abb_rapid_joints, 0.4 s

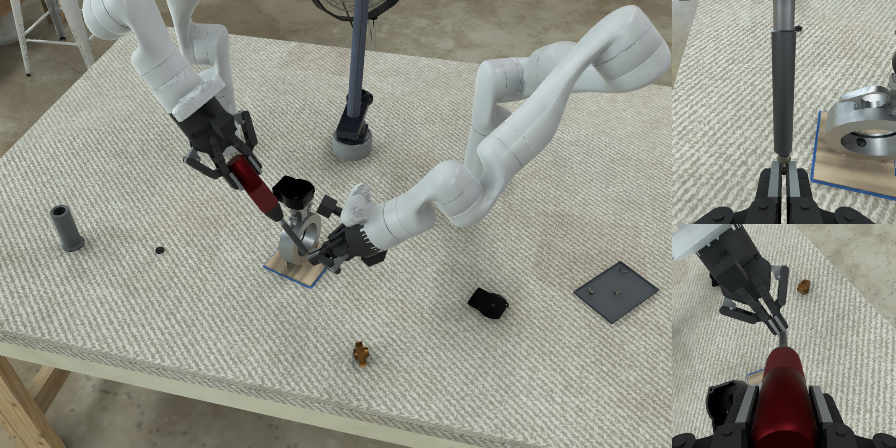R joints 10 19 -1 90 -35 65 56, 505 -86 321, 6 54 -84, 81 -52 -28, 35. L joints -24 54 -54 97 -9 37 89, 516 49 156, -6 -72 -69, -100 8 1, 3. Camera 1250 253 989, -69 -16 -70, -23 97 0
T_ROB_R: MoveAbsJ [9.5,19.1,-0.6,90.4,-35.2,65.0,56.4], vmax, fine, tool0;
T_ROB_R: g_MoveTo 34.9;
T_ROB_L: MoveAbsJ [-23.9,53.9,-53.5,97.2,-8.8,37.1,89.3], vmax, fine, tool0;
T_ROB_L: g_MoveTo 2.9;

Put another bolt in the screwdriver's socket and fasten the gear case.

T_ROB_R: MoveAbsJ [9.4,19.0,-0.6,90.4,-35.4,65.1,56.5], vmax, fine, tool0;
T_ROB_R: g_MoveTo 24.4;
T_ROB_L: MoveAbsJ [-23.6,53.5,-53.6,96.9,-9.0,37.4,88.9], vmax, fine, tool0;
T_ROB_L: g_MoveTo 0.0;
